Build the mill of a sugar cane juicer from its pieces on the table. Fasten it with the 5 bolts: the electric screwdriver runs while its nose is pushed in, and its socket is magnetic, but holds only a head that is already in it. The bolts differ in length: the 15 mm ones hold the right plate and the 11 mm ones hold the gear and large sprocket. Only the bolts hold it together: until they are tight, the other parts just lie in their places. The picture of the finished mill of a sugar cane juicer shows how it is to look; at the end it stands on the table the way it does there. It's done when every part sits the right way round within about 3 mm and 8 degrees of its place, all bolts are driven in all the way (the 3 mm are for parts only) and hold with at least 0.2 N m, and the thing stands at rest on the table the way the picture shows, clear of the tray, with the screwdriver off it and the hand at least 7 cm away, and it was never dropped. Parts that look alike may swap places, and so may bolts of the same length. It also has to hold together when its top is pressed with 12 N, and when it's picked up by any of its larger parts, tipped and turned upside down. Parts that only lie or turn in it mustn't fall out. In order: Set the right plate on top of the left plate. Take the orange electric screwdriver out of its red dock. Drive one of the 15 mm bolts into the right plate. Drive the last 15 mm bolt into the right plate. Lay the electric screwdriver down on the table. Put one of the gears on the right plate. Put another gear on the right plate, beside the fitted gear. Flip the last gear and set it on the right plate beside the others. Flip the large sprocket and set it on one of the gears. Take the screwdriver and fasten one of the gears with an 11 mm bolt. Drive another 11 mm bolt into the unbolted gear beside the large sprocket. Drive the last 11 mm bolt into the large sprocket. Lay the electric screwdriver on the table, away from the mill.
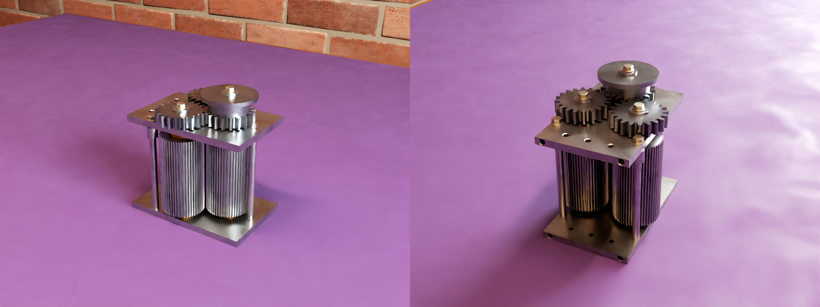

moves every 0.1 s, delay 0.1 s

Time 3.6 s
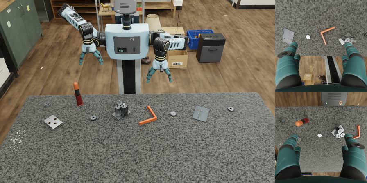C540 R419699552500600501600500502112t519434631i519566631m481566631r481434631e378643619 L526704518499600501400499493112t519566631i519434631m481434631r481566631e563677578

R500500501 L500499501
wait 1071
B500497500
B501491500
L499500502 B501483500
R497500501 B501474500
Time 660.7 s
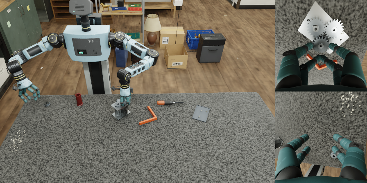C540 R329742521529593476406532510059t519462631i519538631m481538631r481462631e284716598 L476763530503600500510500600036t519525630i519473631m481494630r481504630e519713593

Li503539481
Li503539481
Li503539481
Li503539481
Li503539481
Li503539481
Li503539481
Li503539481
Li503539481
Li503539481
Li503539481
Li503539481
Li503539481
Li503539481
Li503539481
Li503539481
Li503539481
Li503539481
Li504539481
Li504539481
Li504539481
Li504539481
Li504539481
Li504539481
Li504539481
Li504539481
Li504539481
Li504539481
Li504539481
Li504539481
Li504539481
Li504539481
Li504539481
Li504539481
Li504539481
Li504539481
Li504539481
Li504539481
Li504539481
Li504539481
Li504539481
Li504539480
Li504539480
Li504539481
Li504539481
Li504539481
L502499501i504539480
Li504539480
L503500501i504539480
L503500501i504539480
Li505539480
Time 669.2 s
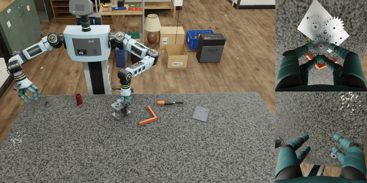C540 R329742521529593476406532510059t519462631i519538631m481538631r481462631e284716598 L477764530503600500509500600036t518526630i519473631m481494630r481504630e519713594

Li505539480
Li505539480
Li505539480
Li505539480
Li505539480
Li505539480
Li505539480
Li505539480
Li505539480
Li505539480
Li505539480
Li505539480
Li505539480
Li505539480
Li505539480
L499499502500500497500i505539480
L499499502500500494500i505539480
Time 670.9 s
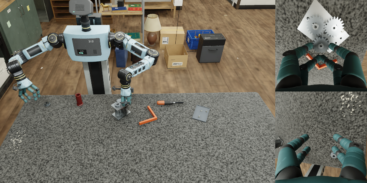C540 R329742521529593476406532510059t519462631i519538631m481538631r481462631e284716598 L477764530504600500509500600036t518526630i519473631m481494630r481504630e519713593

L498499502500500493500i505539480
L498499501501500494500i505539480
L498500501501501496500i505539480
L498500501i505539480
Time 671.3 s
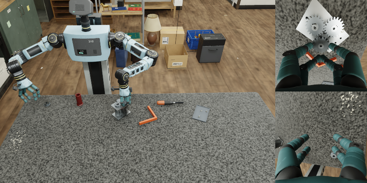C540 R329742521529593476406532510059t519462631i519538631m481538631r481462631e284716598 L477763530511599500510499600036t518526630i519473631m481494630r481504630e518713592

L499500501500501501500i505539480
L499500501499501502500i505539480
L500501501499501504500i505539480
L500502501499500505500i505539480
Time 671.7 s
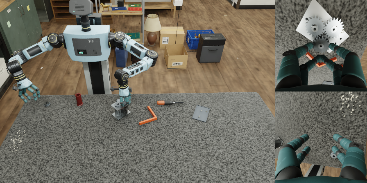C540 R329742521529593476406532510059t519462631i519538631m481538631r481462631e284716598 L476764530510599500511499599036t518526630i519473631m481494630r481504630e517714591

L501503501500500505500i505539480
L502503501500500505500i505539480
L501504501i505539481
L501505501i505539481
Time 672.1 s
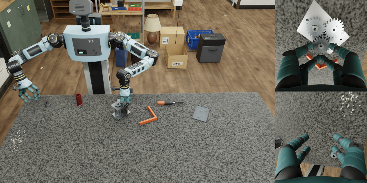C540 R329742521529593476406532510059t519462631i519538631m481538631r481462631e284716598 L476764530504600499511500599036t518526630i519474630m481494630r481504630e519713593

L501506501i505539481
L501499501i505539481
Li505539481
Li505539481
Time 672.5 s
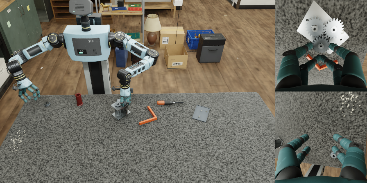C540 R329742521529593476406532510059t519462631i519538631m481538631r481462631e284716598 L476764530503600499511500599036t518526630i519474630m481494630r481504630e519713593

L500500501i505539481
L500500501i505539481
Li505539481
Li505539481
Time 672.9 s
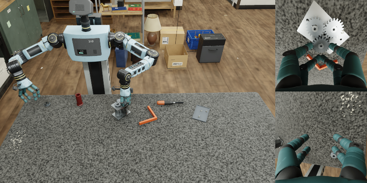C540 R329742521529593476406532510059t519462631i519538631m481538631r481462631e284716598 L476764530504600500511500599036t518526630i519474630m481494630r481504630e519713593

Li505539481
Li505539481
Li505539481
Li505539481
Li505539481
Li505539481
Li505539481
Li505539481
Li505539481
Li505539481
Li505539481
Li505539481
Li505539481
Li505539481
Li505539481
Lt500476492i505539481
Li505539481
Li505539481
Li505538481
Li505538481
Li505538481
Li505538481
Li505538481
Li505538481
Li505538481
Li505538481
Li505538481
Li505538481
Li505538481
Li505538481
Li505538481
Li505538481
Li505538481
Li505538481
Li505538481
Li505538481
Li505538481
Li505538481
Li505538481
Li505538481
Li505538481
Li505538481
Li505538481
Li505538481
Li505538481
Li505538481
L500499501i505538481
L500499500i505538481
L500498500i505538481
Li505538481
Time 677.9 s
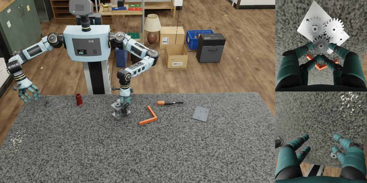C540 R329742521529593476406532510059t519462631i519538631m481538631r481462631e284716598 L476764530504600500511500599036t518526630i519474630m481494630r481504630e519713593

L500497501i505538481
Li505538481
Li505538481
L500499501i505538481
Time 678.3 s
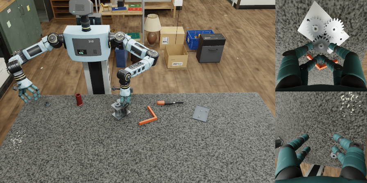C540 R329742521529593476406532510059t519462631i519538631m481538631r481462631e284716598 L476764530504600500511500599036t518526630i519474630m481494630r481504630e519713593

Li505538481
Li505538481
Li505538481
Li505538481
Li505538481
Li505538481
Li505538481
Li505538481
Li505538481
Li505538481
Li505538481
Li505538481
Li505538481
Li505538481
Li505538481
Li505538481
Li505538481
Li505538481
Li505538481
Lt500476491i505538481
Li505538481
Li505538481
Li505538481
Li505538481
Li505538481
Li505538481
Li505538481
Li505538481
Li505538481
Li505538481
Li505538481
Li505538481
Li505538481
Li505538481
Li505538481
Li505538481
Li505538481
Li505538481
Li505538481
Li505538481
Li505538481
Li505538482
Li505538482
Li505538482
Li505538481
Li505538482
Li505538482
Li505538482
Li505538482
Li505538482
L501500501i505538482
L502500501i505538482
Li505538482
L501499502i505538482
Li505538482
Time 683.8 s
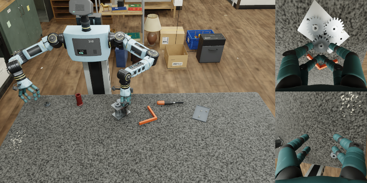C540 R329742521529593476406532510059t519462631i519538631m481538631r481462631e284716598 L477764530504600500511500599036t518526630i519474630m481494630r481504630e519713593

Li505538482
L501499501i505538482
Li505538482
Li505538482
L500499501i505538482
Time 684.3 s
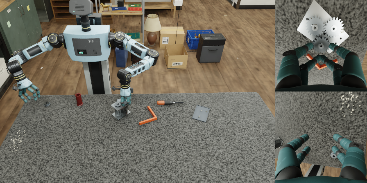C540 R329742521529593476406532510059t519462631i519538631m481538631r481462631e284716598 L477764530504600500511500599036t518526630i519474630m481494630r481504630e519713593

Li505538482
Li505538482
Li505538482
Li505538482
Li505538482
Li505538482
Li505538482
Li505538482
Li505538482
Li505538482
Li505538482
Li505538482
Li505538482
Li505538482
Li505538482
Li505538482
Li505538482
Li505538482
Li505538482
Li505538482
Li505538482
Li505538482
Li505538482
Li505538482
Li505538482
Li505538482
Li505538482
Li505538482
Li505538482
Li505538482
Li505538482
Li505538482
Li505538482
Li505538482
Li505538482
Li505538482
Li505538482
Li505538482
Li505538482
Li505538482
Li505538482
Li505538482
L500499501500500497500i505538482
L500498500500500494500i505538482
L499498500500500493500i505538482
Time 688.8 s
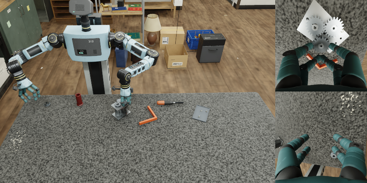C540 R329742521529593476406532510059t519462631i519538631m481538631r481462631e284716598 L477764530507600500511499599036t518526630i519474630m481494630r481504630e518713592

L498499500500500494500i505538482
L498500501501500496500i505538482
Lt500475491i505538482
L499500500500499500500i505538482
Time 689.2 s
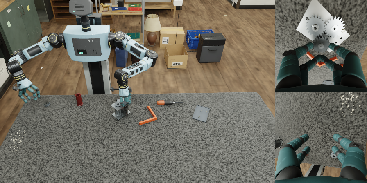C540 R329742521529593476406532510059t519462631i519538631m481538631r481462631e284716598 L477763530512599500511498599036t518526630i519474630m481494630r481504630e517714591

L499500500499499502500i505538482
L500500501499499503500i505538482
L500501501499500504500i505538482
L501502501499500505500i505538482
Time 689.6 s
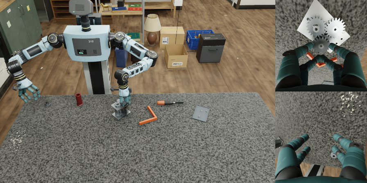C540 R329742521529593476406532510059t519462631i519538631m481538631r481462631e284716598 L476764530510600500510499599036t518526630i519474630m481494630r481504630e517714591

L501503501500500505500i505538482
L501504502500500504500i505538482
L501505501i505538482
L501506501i505538482
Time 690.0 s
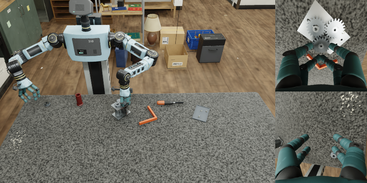C540 R329742521529593476406532510059t519462631i519538631m481538631r481462631e284716598 L476764530505600500510500599036t518526630i519474630m481494630r481504630e518714592

L500499501i505538482
L501499501i505538482
Li505538482
Li505538482
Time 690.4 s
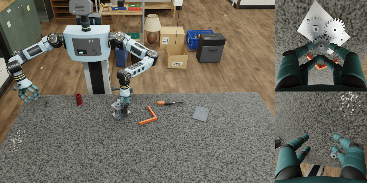C540 R329742521529593476406532510059t519462631i519538631m481538631r481462631e284716598 L476764530504600500510500599036t518526630i519474630m481494630r481504630e518714593

L500500501i505538482
Li505538482
Li505538482
Li505538482
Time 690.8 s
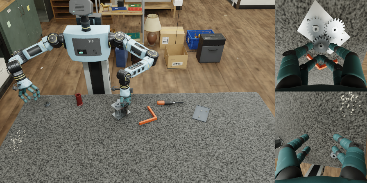C540 R329742521529593476406532510059t519462631i519538631m481538631r481462631e284716598 L476764530505600500510500599036t518526630i519474630m481494630r481504630e518714593

Li505538482
Li504538482
Li504538482
Li504538482
Li504538482
Li504538482
Li504538482
Li504538482
Li504538482
Li504538482
Li504538482
Li504538483
Li504538483
Li504538482
Li504538482
Li504538482
Li504538482
Li504538482
Li504538482
Li504538482
Li504538482
Li504538482
Li504538482
Li504538482
Li504538482
Li504538482
Li504538482
Li504538482
Li504538482
Li504538482
Li504538482
Li504538482
Li504538482
Li504538482
Li504538482
Li504538482
Li504538482
Li504538482
Li504538482
Li504538482
Li504538482
Li504538482
Li504538482
Li504538482
Li504538482
Li504538482
Li504538482
Li504538483
Li504538483
Li504538482
Li504538482
Li504538482
Li504538483
L500499501i504538483
L500498501i504538483
Li504538482
L500497501i504538482
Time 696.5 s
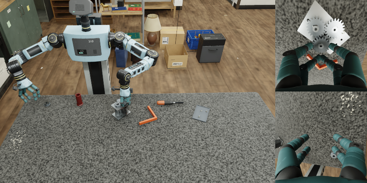C540 R329742521529593476406532510059t519462631i519538631m481538631r481462631e284716598 L476764530505600500510500599036t518526630i519473631m481494630r481504630e518714593

Li504538482
Li504538482
Li503538482
Li503538482
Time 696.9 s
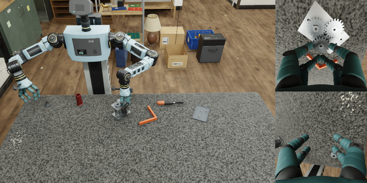C540 R329742521529593476406532510059t519462631i519538631m481538631r481462631e284716598 L476764530505600500510500599036t518526630i519473631m481494630r481504630e518714593

Li503538482
Li503538482
Li503538482
Li503538482
Li503538482
Li503538482
Li503538482
Li503538482
Li503538482
Li503538482
Li503538482
Li503538482
Li503538482
Li503538482
Li503538482
Li503538482
Li503538482
Li503538482
Li503538482
Li503538482
Li503538482
Li503538482
Li503538482
Li503538482
Li503538482
Li503538482
Li503538482
Li503538482
Li503538482
Li503538482
Li503538482
Li503538482
Li503538482
Li503538482
Li503538482
Li503538482
Li503538482
Li503538482
Li503538482
Li503538482
Li503538482
Li503538482
Li503538482
Li503538482
Li503538482
Li503538482
Li503538482
Li503538483
Li503538483
Li503538482
Li503538482
Li503538482
Li503538482
Li503538482
Li503538483
Li502538483
Li502538482
Li502538482
Li502538482
Li502538483
Li502538483
Li502538482
Li502538482
Li502538482
Li502538483
Li502538483
Li502538482
Li502538482
Li502538482
Li502538483
Li502538483
Li502538482
Li502538482
Li502538482
Li502538483
Li502538483
Li502538482
Li502538482
Li502538482
Li502538483
Li502538483
Li502538482
Li502538482
Li502538482
Li502538483
Li502538483
Li502538483
Li502538482
Li502538482
Li502538482
Li502538483
Li502538483
Li502538482
Li502538482
Li502538482
Li502538483
Li502538483
Li502538482
Li502538482
Li502538482
Li502538483
Li502538483
Li502538482
Li502538482
Li502538482
Li502538483
Li502538483
Li502538482
Li502538482
Li502538482
Li502538483
Li501538483
Li501538483
Li501538482
Li501538482
Li501538482
Li501538483
Li501538483
Li501538483
Li501538482
Li501538482
Li501538482
Li501538483
Li501538483
Li501538483
Li501538482
Li501538482
Li501538482
Li501538483
Li501538483
Li501538483
Li501538482
Li501538482
Li501538482
Li501538483
Li501538483
Li501538483
Li501538482
Li501538482
Li501538482
Li501538483
Li501538483
Li501538483
Li501538482
Li501538482
Li501538483
Li501538483
Li501538483
Li501538482
Li501538482
Li501538482
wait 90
Li499538483
Li499538483
Li499538483
Li499538483
Li499538483
Li499538483
Li499538483
Li499538483
Li499538483
Li499538483
Li499538483
Li499538483
Li499538482
Li499538482
Li499538483
Li499538483
Li499538483
Li499538482
Li499538482
Li499538483
Li499538483
Li499538483
Li499538482
Li499538482
Li499538483
Li499538483
Li499538483
Li499538482
Li499538482
Li499538483
Li499538483
Li499538483
Li499538482
Li499538482
Li499538483
Li499538483
Li499538483
Li499538482
Li499538482
Li499538483
Li499538483
Li498538483
Li498538482
L500496501i498538482
L500491501i498538482
L500482501i498538483
L497473502i498538483
L487467505499499500500i498538482
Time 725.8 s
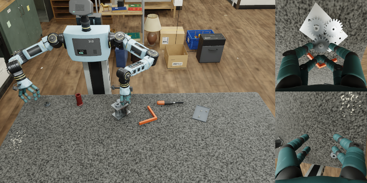C540 R329742521529593476406532510059t519462631i519538631m481538631r481462631e284716598 L476760530505600500510500599036t518526630i519473631m481494630r481504630e518713592

L473467509499498501500i498538482
L457478513499497501500i498538482
L446492516499497501500i498538483
L441507516499497501500i498538483
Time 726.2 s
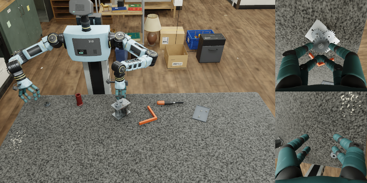C540 R329742521528593476406532510059t519462631i519538631m481538631r481462631e284716598 L466751533504600498508501600036t518526630i519473631m481494630r481504630e516712589

L442517516499497501500i498538482
L445525514500496501500i498538482
L447530512i498538482e469517480
L450538511501497500500i498538483
